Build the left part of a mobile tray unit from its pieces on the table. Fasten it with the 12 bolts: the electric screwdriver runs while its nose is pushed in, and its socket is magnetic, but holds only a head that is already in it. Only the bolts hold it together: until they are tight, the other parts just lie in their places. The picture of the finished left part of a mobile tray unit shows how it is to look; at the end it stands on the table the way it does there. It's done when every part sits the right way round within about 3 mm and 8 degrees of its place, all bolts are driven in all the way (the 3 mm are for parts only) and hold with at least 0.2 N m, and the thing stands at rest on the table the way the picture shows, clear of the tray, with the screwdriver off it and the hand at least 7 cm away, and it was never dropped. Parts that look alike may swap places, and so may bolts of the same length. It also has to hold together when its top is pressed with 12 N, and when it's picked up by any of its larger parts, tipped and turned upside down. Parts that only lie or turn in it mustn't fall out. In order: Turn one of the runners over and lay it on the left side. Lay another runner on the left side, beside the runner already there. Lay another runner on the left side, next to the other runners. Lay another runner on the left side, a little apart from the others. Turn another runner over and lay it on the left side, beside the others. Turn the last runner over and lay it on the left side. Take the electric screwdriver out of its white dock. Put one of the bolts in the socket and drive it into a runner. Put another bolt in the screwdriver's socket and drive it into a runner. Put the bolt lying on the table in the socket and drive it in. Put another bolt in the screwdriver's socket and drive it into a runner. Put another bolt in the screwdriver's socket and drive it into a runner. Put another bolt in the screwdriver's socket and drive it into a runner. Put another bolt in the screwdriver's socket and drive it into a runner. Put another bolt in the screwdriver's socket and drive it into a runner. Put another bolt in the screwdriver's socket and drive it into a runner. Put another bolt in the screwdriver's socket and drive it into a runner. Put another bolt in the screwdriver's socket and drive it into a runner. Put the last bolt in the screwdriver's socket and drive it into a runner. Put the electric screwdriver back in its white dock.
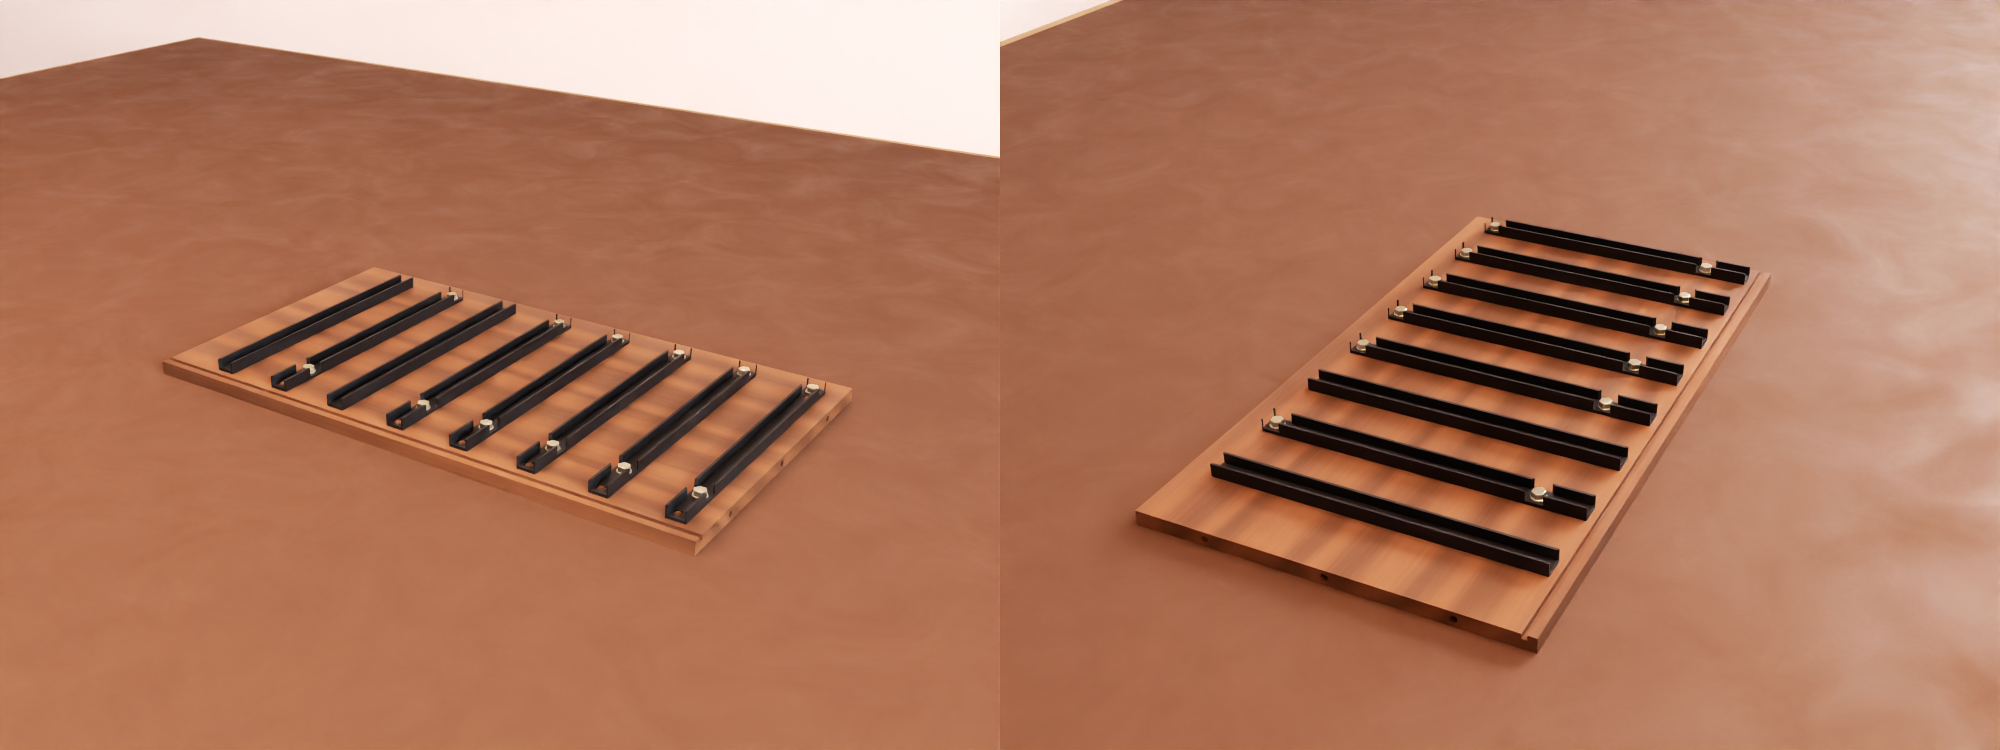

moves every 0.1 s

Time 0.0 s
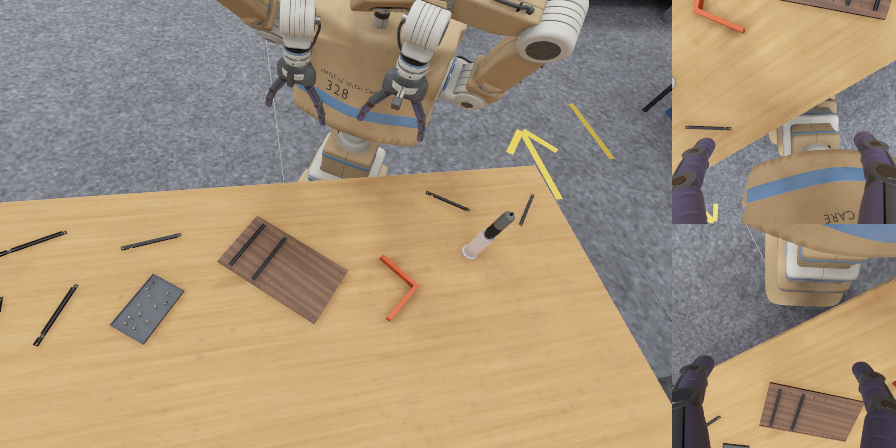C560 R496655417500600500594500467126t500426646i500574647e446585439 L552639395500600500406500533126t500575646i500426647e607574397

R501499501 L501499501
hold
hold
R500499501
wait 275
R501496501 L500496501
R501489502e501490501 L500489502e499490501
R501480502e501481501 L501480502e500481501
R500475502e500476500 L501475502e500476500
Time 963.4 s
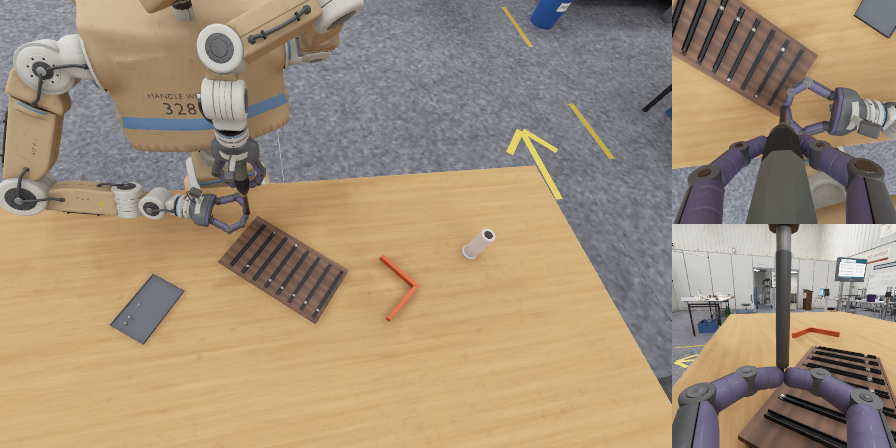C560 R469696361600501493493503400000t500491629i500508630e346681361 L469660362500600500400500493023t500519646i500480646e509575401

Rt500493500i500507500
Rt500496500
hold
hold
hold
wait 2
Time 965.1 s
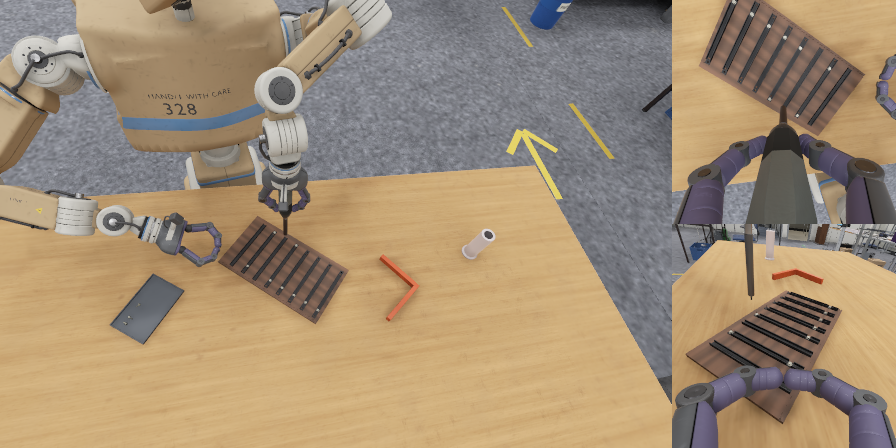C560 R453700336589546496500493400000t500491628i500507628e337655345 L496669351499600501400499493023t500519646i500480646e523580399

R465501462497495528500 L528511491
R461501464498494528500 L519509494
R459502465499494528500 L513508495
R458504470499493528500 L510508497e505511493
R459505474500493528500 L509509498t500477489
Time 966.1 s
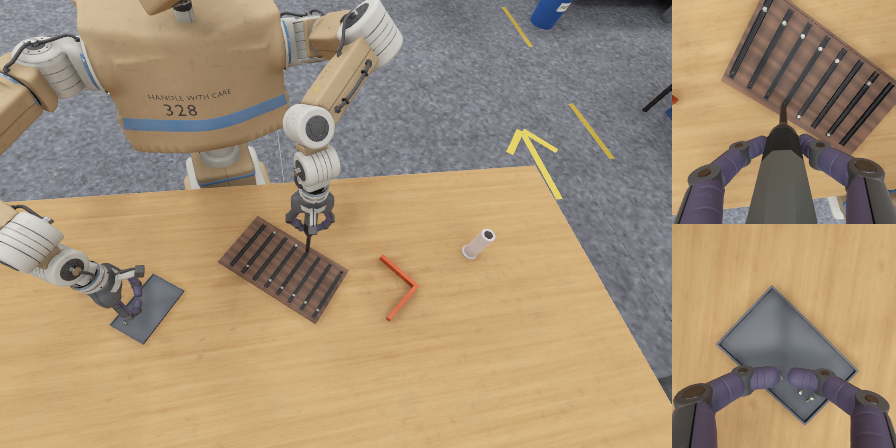C560 R411708306519598504528498404005t500489630i500511630e354626331 L509679346500600500400500493023t500519645i500480646e528587396

R488516498500497508500 L500498502
R496519501500499504500
R499516502
R500509503
hold
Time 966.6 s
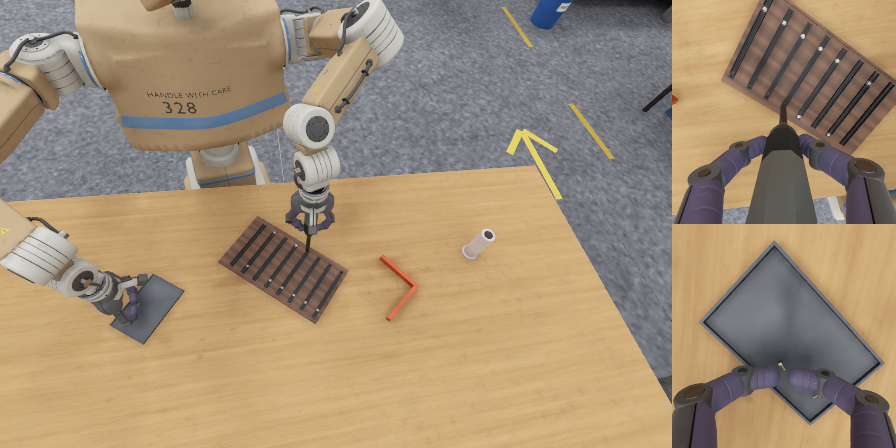C560 R408716305511599504530500405005t500489630i500511630e358628331 L509679346500600500400500493023t500519645i500480646e529586396

hold
hold
R500499501
hold
hold
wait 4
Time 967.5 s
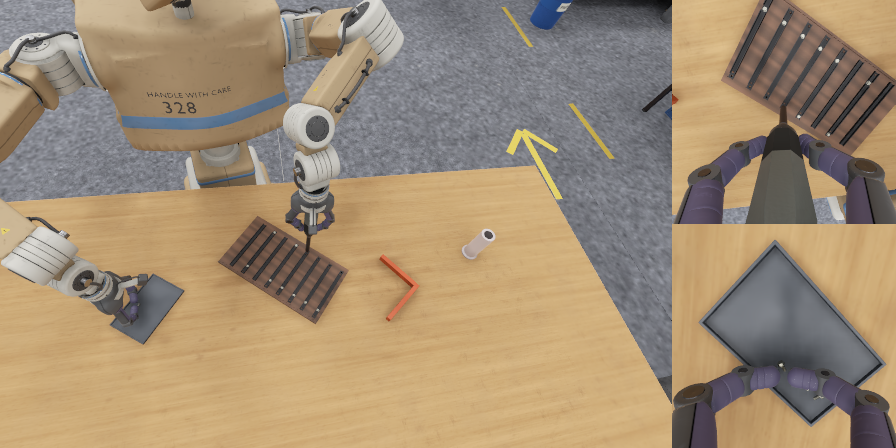C560 R408716305512599504530500405005t500489630i500511630e357628331 L509679346500600500400500493023t500519645i500480646e529586396

hold
hold
hold
hold
hold
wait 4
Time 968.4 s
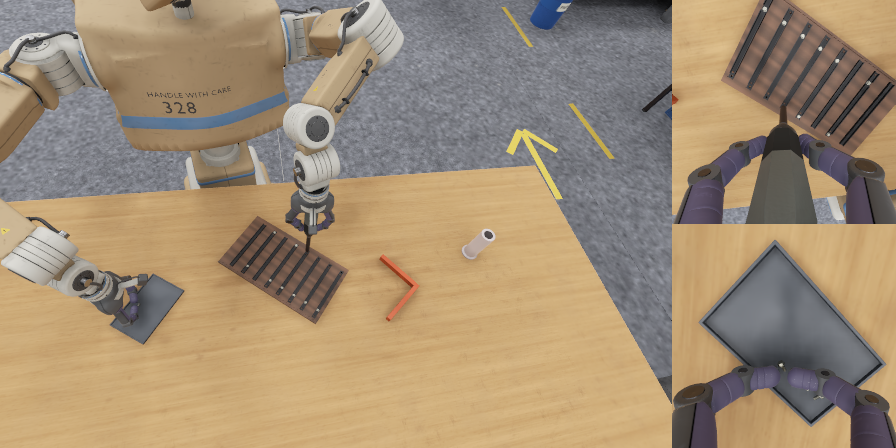C560 R408716305512599504530500405005t500489630i500511630e357628331 L509679346500600500400500493023t500519645i500480646e529586396

hold
hold
hold
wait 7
L501500503
L501503504
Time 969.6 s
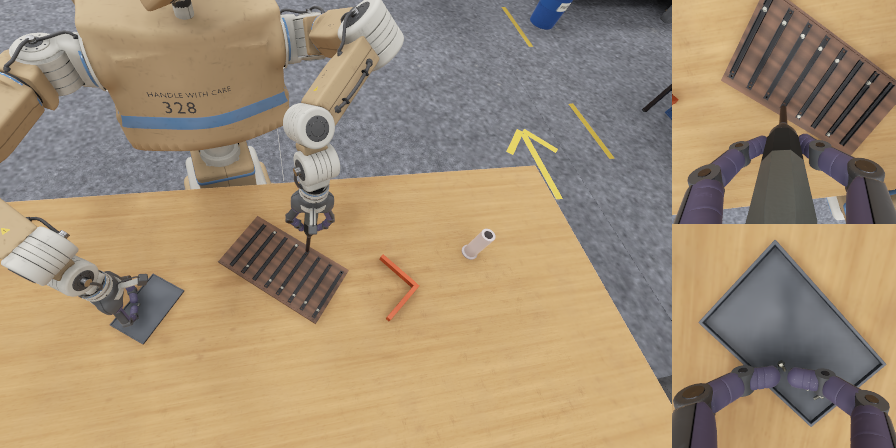C560 R408716305512599504530500405005t500489630i500511630e357628331 L509679347500600500400500493023t500519645i500480646e529586396

L501503503
L500502502
Le502507496
L500499502
hold
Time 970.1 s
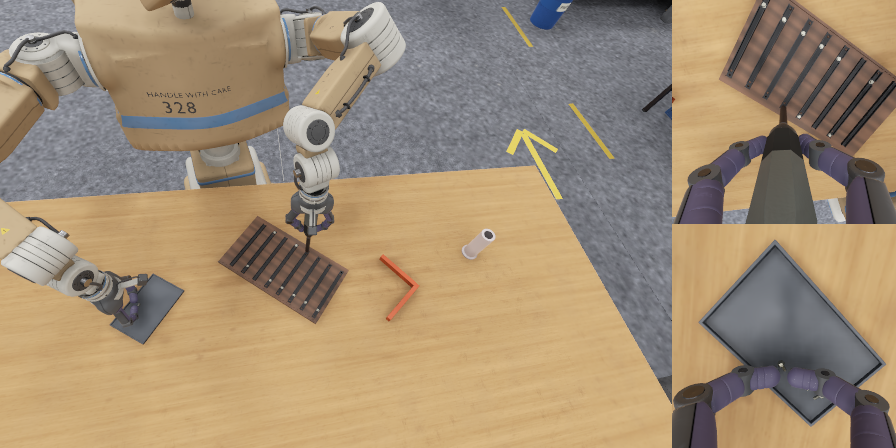C560 R408716305512599504530500405005t500489630i500511630e357628331 L509681347500600500400500493023t500519645i500480646e530588395

L501499502
L501500502
L501500501
hold
hold
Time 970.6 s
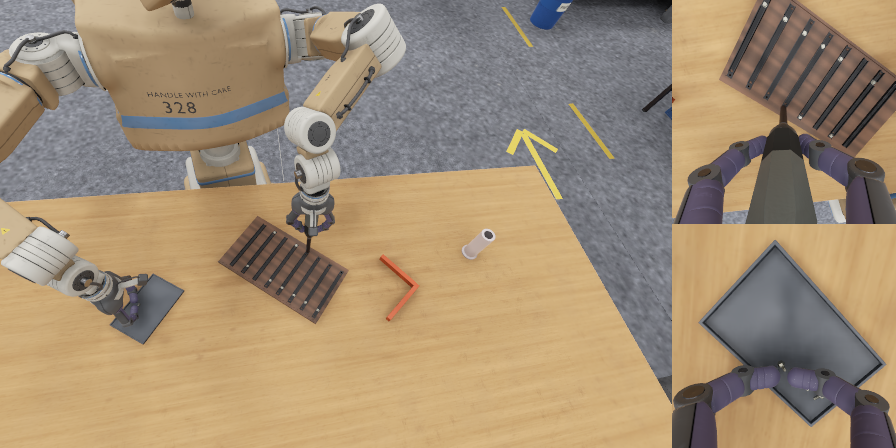C560 R408716305512599504530500405005t500489630i500511630e358628331 L509681347500600500400500493023t500519645i500480646e530589395

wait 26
L500501502
L500504502
L500505501
L501507501i500534484
L501508501
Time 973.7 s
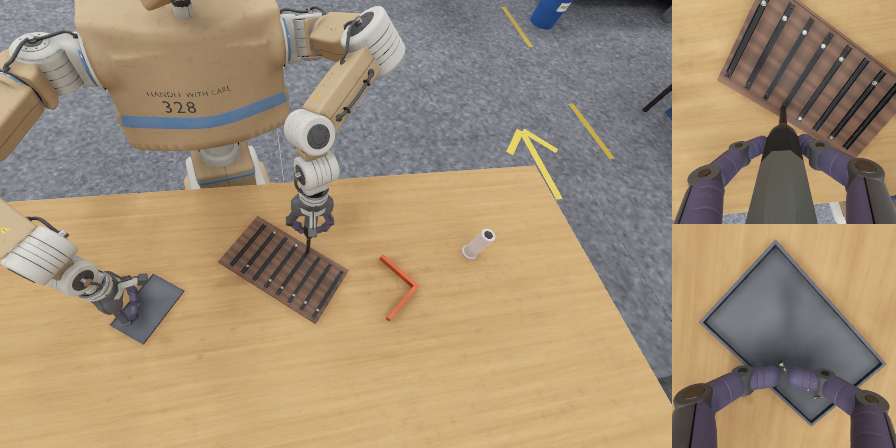C560 R407716305512599504530500405005t500489630i500511630e358628331 L509683347500600500400500493023t500519645i500479646e531590394

L501509502
L501510502
L501511502t500478490
L502513502
hold
